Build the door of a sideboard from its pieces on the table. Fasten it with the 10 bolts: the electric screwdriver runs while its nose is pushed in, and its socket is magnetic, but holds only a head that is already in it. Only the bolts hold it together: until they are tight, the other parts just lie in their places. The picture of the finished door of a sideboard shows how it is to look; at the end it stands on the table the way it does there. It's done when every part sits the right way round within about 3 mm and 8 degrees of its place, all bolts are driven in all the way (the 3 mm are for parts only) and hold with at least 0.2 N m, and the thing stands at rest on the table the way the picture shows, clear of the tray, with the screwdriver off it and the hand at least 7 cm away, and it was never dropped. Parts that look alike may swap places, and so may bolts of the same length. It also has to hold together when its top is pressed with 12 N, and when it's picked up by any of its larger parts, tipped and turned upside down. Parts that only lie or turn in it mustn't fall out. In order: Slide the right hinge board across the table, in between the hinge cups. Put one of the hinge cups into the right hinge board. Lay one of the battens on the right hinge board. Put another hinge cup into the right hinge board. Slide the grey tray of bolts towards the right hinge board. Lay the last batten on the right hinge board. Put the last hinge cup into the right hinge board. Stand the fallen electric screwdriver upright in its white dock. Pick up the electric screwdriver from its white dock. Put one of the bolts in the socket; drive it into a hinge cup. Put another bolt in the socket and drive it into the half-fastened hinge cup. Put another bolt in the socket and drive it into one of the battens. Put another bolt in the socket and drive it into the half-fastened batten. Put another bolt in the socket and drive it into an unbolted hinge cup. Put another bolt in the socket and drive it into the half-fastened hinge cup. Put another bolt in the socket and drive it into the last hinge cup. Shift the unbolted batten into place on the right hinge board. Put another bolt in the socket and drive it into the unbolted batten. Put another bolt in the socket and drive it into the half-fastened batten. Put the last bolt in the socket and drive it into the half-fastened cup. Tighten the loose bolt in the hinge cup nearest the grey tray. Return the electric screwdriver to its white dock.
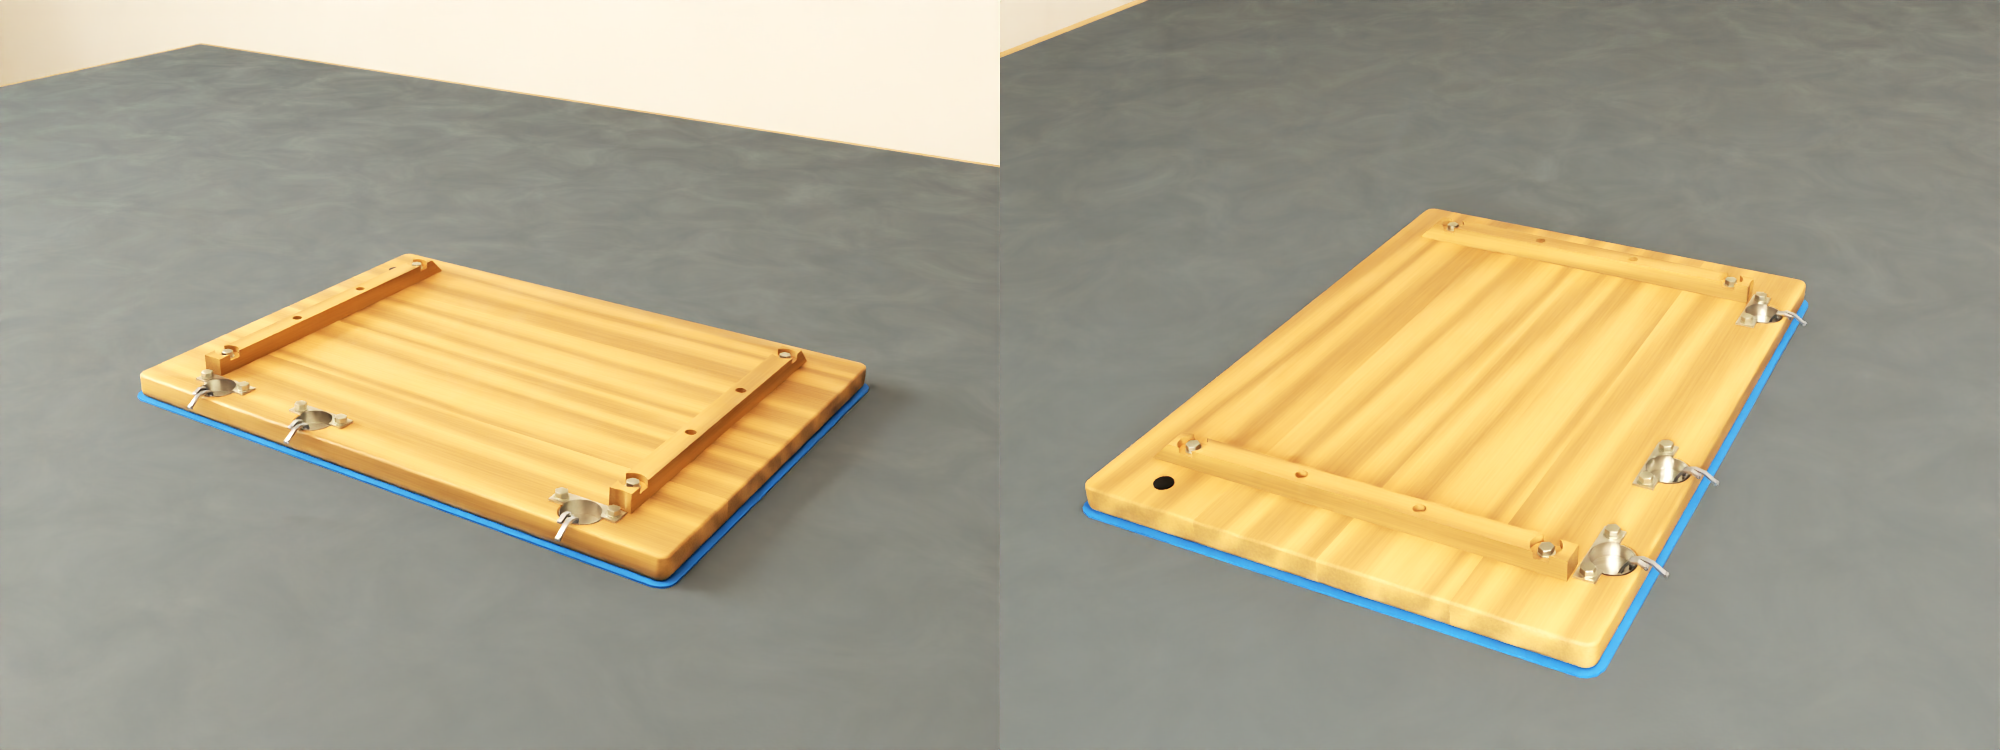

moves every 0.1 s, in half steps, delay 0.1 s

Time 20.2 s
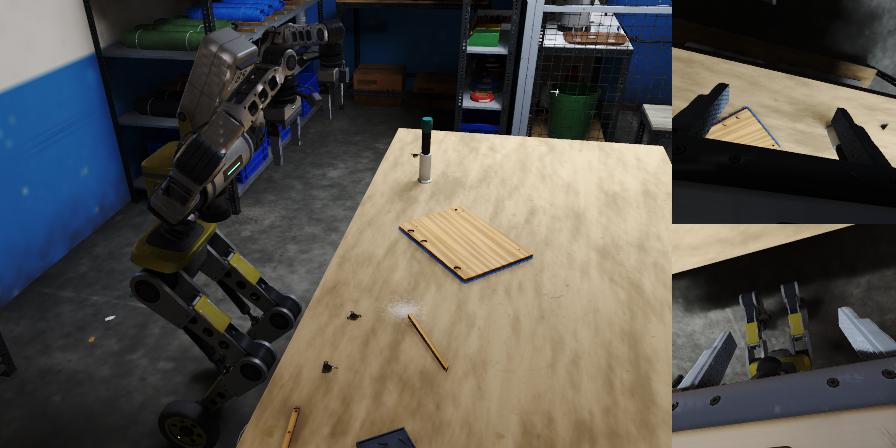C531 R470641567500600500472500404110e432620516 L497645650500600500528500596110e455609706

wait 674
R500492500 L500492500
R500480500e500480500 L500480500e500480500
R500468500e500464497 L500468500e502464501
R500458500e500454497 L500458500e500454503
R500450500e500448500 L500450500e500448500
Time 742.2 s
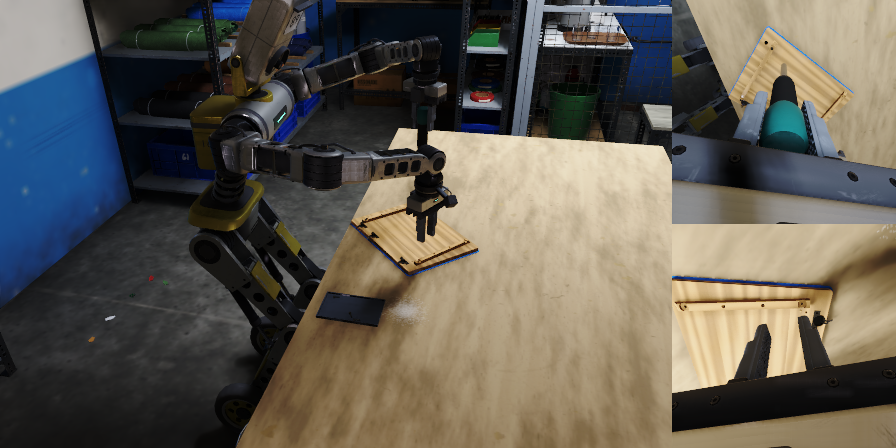C531 R555704571500600500429500430031e493636536 L559654635500600500577500436036e528620697

R471500451500512500500 L497498449500512500500 B500500509
R470500450500512500500 L495498445500512500500
R473500461500510500500 L494498455501510498500
R484500478e482492484 L497498476
R494500492 L500498494500502500500
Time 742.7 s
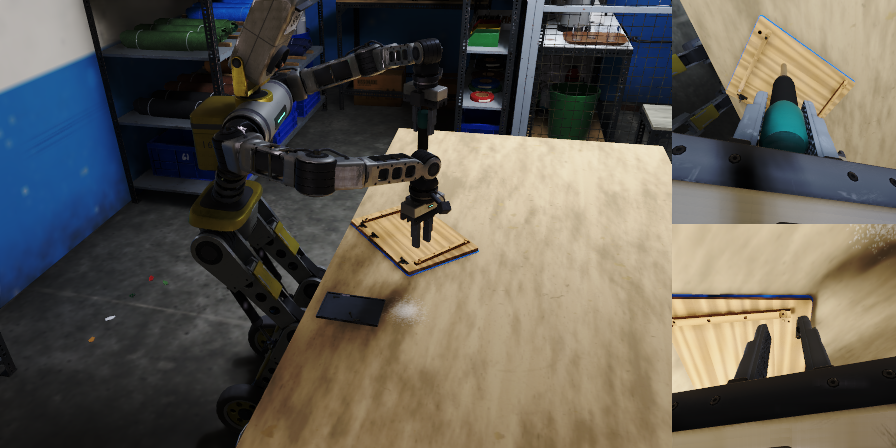C531 R550704562500600500424500435031e487635529 L558654625500600500572500430036e527620687

L500498500
hold
R498498499
L498498499
hold
L500498500
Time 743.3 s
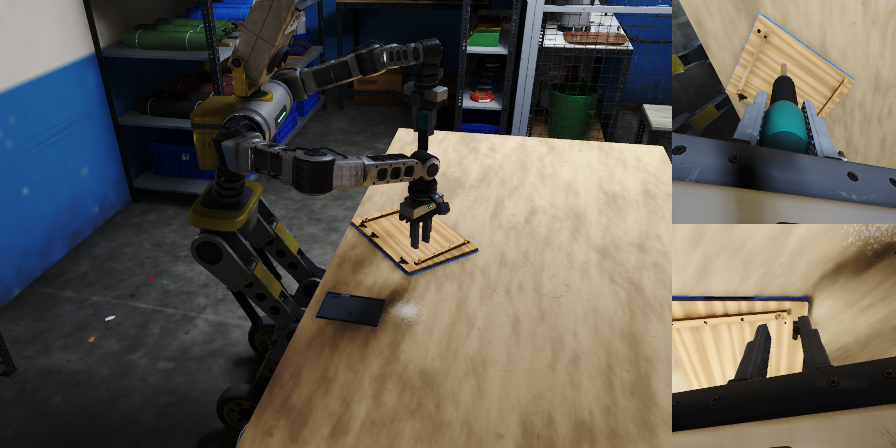C531 R550704562500600500424500435031e487635528 L558654625500600500571500430036e527620687

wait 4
R500500500500502500500
R502500501500506500500
R505500504500514500500
R509498508500522500500
R512498511500528500507
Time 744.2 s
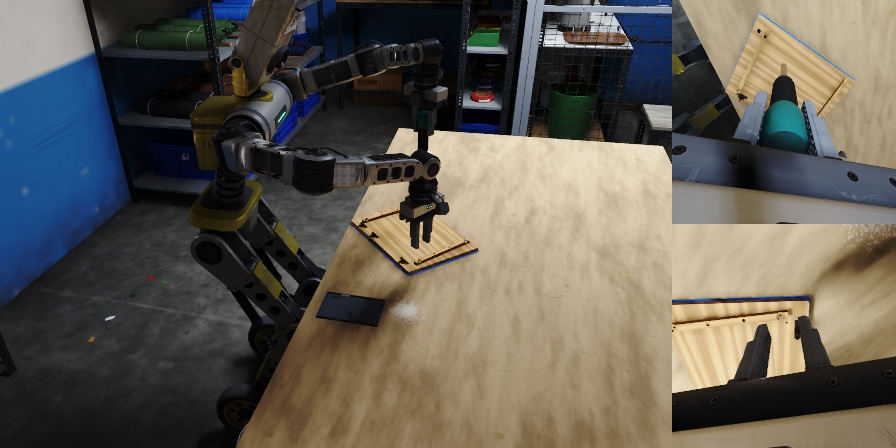C531 R550704562500600500421500439031e488635529 L559654625500600500571500430036e527620687

R514498512500538500500
R516500512500546500505
R518500516500552500500
R520500517500554500505
R521502518498556499500
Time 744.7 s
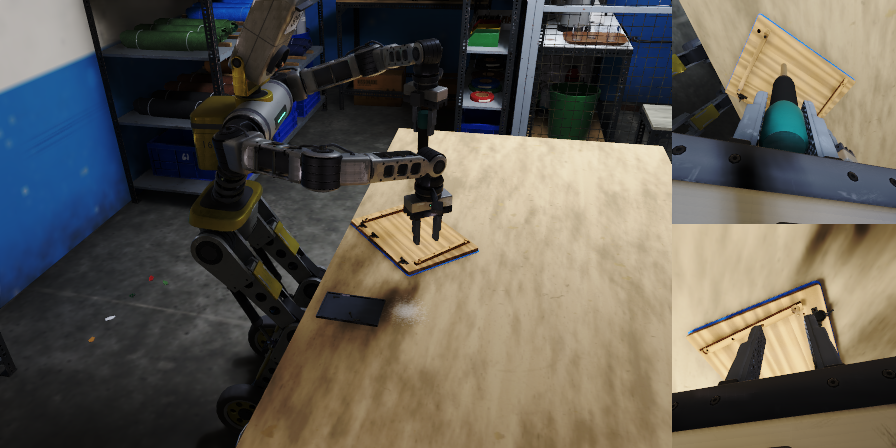C531 R555703566500600500402499479047e493635534 L559654625500600500571500430036e527620687

R522504517498556499505
R521506516501556498500
R520506517501556498505
R521506518500556500500e519498527
R522508517500556500505
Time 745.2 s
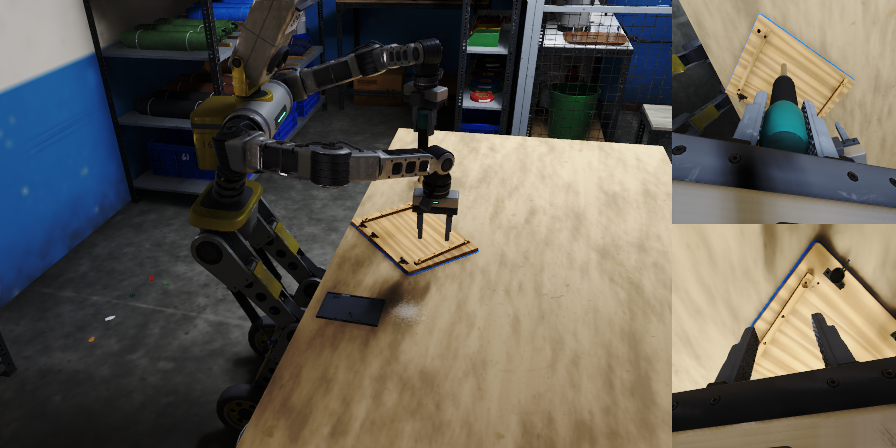C531 R560705570500600500404500526057e496636539 L559654625500600500571500430036e527620687

R522510517498556499500
R520512517500554500507
R518512516500550500500
R516510512501542498500
R512508511500534497500
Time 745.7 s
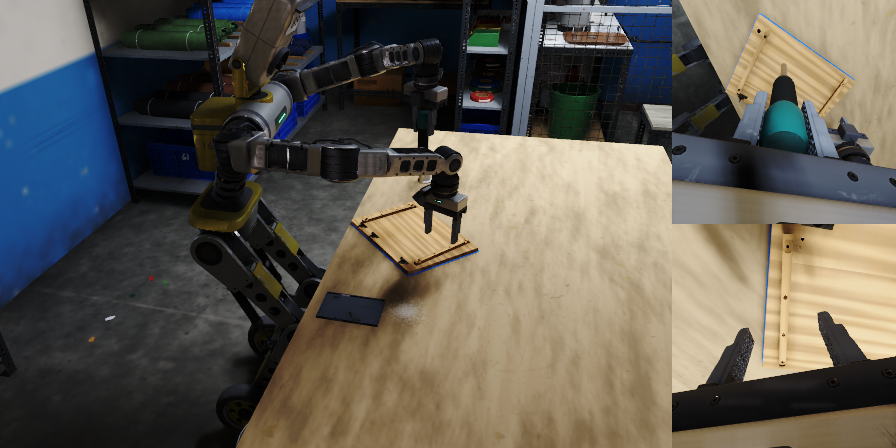C531 R566707575499600500429500571070e501637546 L559654625500600500571500430036e527620687

R509506508500526500500
R508504507500518500500
R506504502500510500500
hold
R500500500
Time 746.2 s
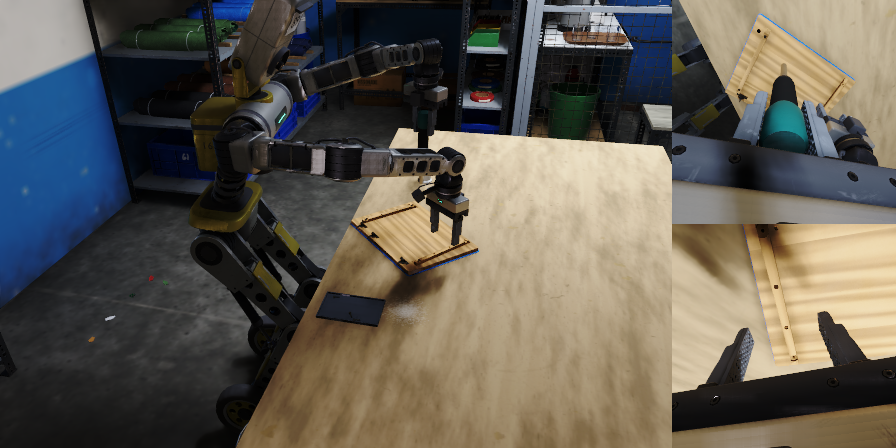C531 R568709577500600500447500585070e503639550 L559654625500600500571500430036e527620687

hold
hold
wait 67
R500500500500500500492
R500504500
R500510500500500500479
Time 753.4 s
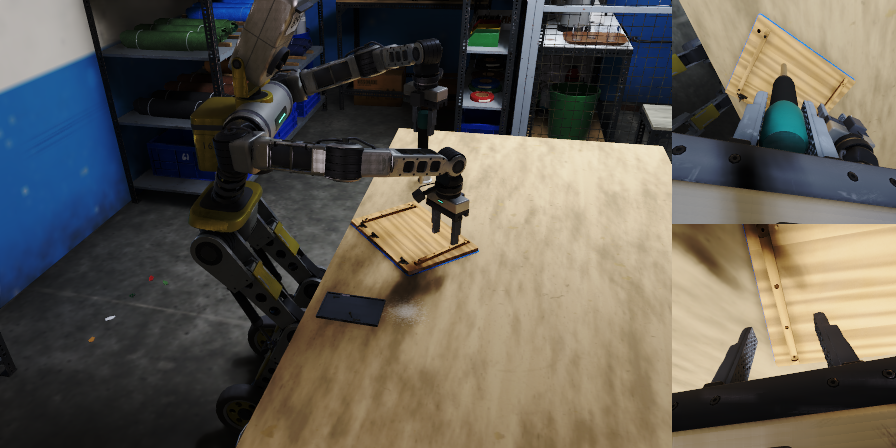C531 R568709577500600500447500585062e503639550 L559654625500600500571500430036e527620687

R500518500500500497500
R500524500501502496485
R500530500
R500530500501500498500
R502526501
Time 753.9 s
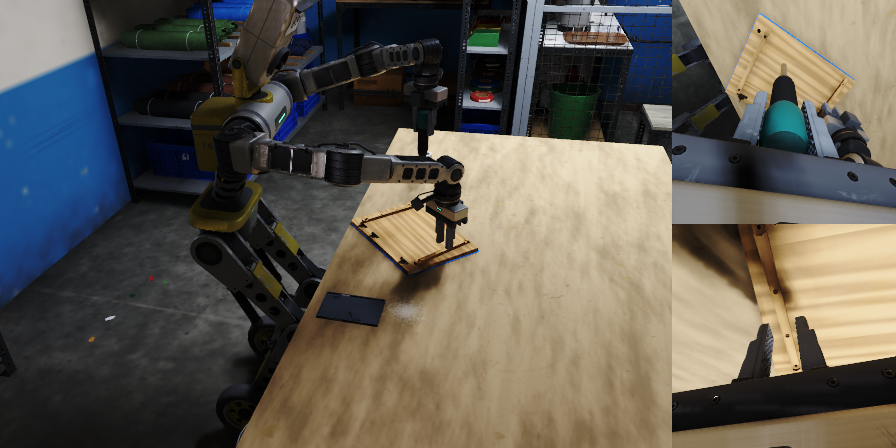C531 R568715577502600501448500585026e503641549 L559654625500600500571500430036e527620687

R500522500501500498492
R500514500
R498508499
hold
hold
